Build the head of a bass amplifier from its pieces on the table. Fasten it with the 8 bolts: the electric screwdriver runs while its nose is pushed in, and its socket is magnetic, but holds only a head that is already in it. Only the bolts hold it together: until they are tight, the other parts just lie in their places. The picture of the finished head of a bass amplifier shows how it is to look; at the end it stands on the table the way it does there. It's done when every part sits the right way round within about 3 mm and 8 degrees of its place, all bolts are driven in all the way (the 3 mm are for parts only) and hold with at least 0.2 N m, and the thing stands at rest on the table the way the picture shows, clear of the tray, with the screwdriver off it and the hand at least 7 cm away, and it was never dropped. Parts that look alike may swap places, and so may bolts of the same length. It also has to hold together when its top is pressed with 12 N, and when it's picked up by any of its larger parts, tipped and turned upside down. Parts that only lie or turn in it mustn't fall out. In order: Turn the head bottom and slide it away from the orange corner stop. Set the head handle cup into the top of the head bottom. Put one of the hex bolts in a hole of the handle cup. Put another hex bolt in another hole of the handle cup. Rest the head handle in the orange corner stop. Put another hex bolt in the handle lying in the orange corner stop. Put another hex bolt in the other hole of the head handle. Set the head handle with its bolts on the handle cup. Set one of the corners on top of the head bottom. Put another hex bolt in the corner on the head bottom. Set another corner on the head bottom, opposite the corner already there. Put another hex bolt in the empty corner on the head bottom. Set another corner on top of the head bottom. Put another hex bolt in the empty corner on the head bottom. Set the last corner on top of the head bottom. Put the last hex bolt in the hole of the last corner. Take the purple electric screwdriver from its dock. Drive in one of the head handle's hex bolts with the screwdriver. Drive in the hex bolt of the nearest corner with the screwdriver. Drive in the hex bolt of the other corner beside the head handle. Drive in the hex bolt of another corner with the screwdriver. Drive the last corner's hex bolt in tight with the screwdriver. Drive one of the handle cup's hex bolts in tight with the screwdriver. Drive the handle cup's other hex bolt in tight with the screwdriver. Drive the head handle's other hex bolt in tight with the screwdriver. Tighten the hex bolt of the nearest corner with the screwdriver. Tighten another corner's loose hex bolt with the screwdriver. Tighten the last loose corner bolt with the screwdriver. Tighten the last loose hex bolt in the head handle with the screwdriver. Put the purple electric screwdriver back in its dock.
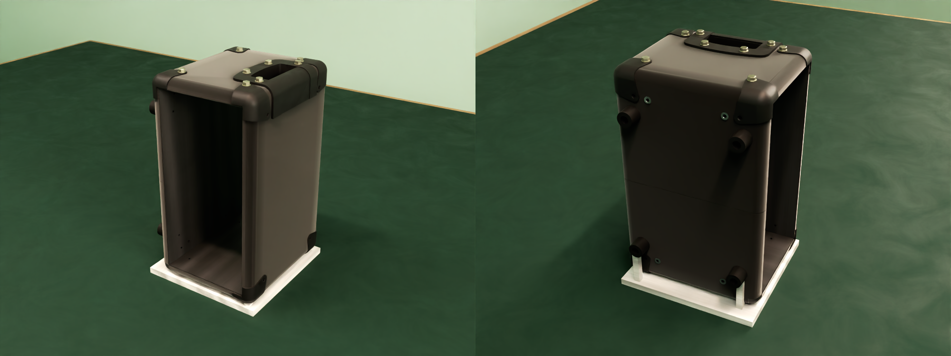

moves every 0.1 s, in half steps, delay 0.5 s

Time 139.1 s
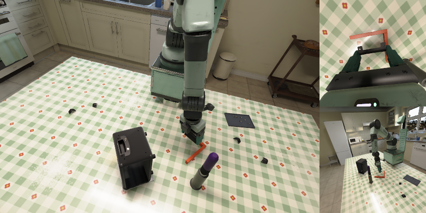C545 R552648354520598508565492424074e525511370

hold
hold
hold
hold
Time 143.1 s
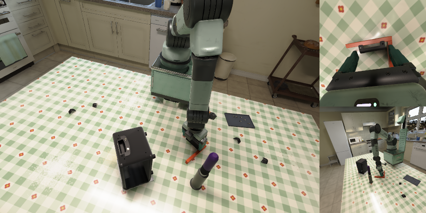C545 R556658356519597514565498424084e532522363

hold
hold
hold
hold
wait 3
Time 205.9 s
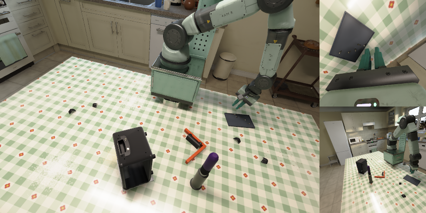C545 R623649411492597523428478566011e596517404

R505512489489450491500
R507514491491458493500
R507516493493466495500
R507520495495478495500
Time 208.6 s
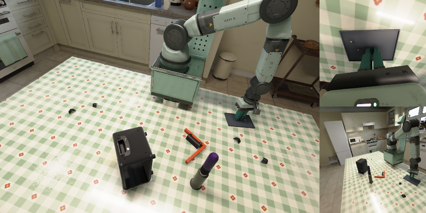C545 R628661401500600500401500488011e604525407

R500508500
R500506500
R500506500
R500506500
R500506500
R500506500
R500500500500500500489
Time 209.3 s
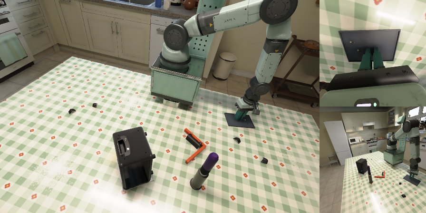C545 R628662401500600500401500488011e604525407

hold
hold
hold
hold
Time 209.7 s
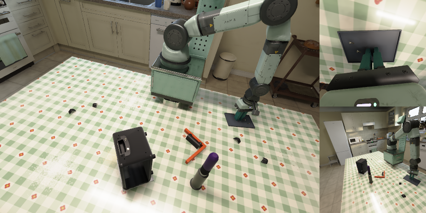C545 R628663401500600500401500488011e605526407

hold
hold
hold
hold
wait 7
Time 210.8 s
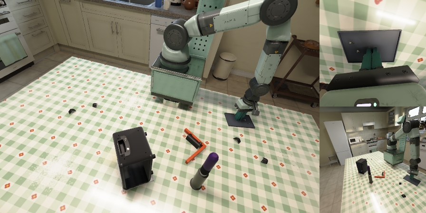C545 R628663401500600500401500488006e604526407

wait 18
R498494500500502500500
R496480501502506502500
R493470505503512506500
R489470507505522511500
R485474506508534517500
R486478502510542519500
R484480500511548522500
R482480500515552524500
R482482502517554526500
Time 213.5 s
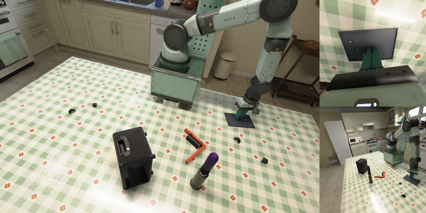C545 R628659401498600501400498493006e603523407

R480484501517554524500e493512473
R478486499517554524500
R478486499519554523500
R476486499521554523500
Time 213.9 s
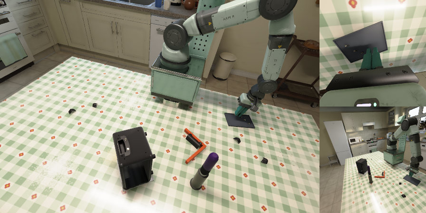C545 R624654402486599510404484522006e601522405

R474486497522554521500
R474486497522552521500
R474486497523554521500e473514456
R474486497523554521500
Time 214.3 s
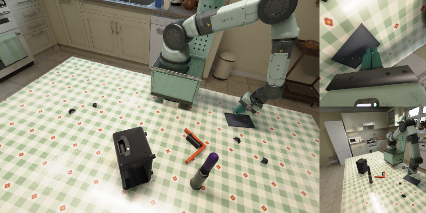C545 R620650402476592530424463554006e598524399

R474486495524554519500
R472488494526554517500
R471492494526554517500
R469492492526554517500
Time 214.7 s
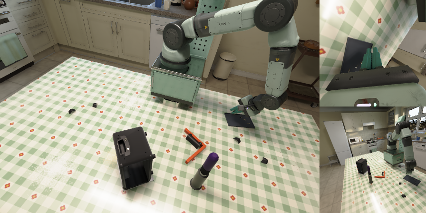C545 R615647401479582553458443571006e593527389

R469492492526554515500e451516457
R467492494526554515500
R467492492528554514500
R465494489526552513500
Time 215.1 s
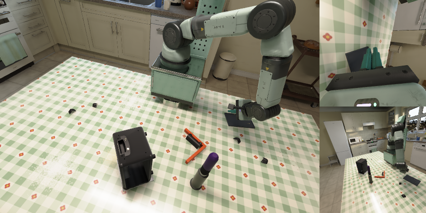C545 R609644400493569572496427568006e586530379

R461496487528554514500
R461496487528554514500
R461498487529554512500e432522467
R461498487529552512500
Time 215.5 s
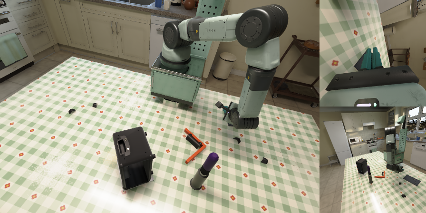C545 R602643399518554582530417547006e575533369

R460498485531552512500
R458498482530552514500
R458500480530552514500
R456502480530552514500
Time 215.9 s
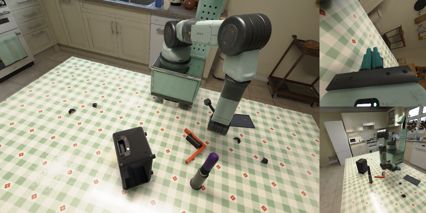C545 R594642396546540579551415513006e560537360

R452504478532550514500e437518492
R449504475532548516500
R449504473534546516500
R449506473536546517500
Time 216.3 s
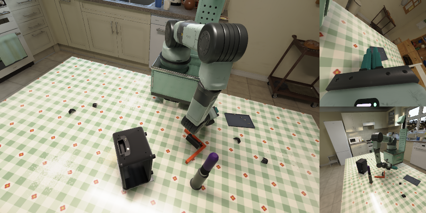C545 R586641393571530564556422473006e544542355

R447512471538544519500
R447516471538542519500
R451516472534538516500
R457516472530532514500e479504503
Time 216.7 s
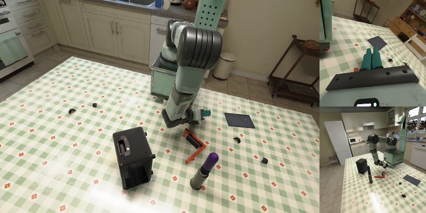C545 R575642388588526539547439436006e530546353

R463518473527526512500
R473520476519518509500
R480524481512512504500
R489520489
